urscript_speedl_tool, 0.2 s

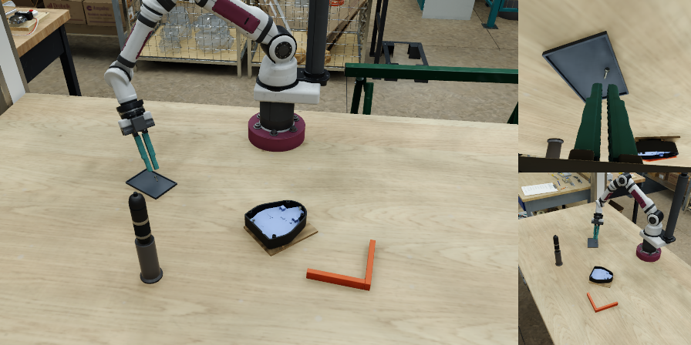R -283 750 1035, 29 88 -38, 87 -7 50, 6. Camera 795, 0 60 80, 100 0 0

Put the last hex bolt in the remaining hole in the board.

speedl(in_tool([-0.017, -0.002, 0.004, -0.11, 0.70, 0.17]), a=5)
rq_move(230)
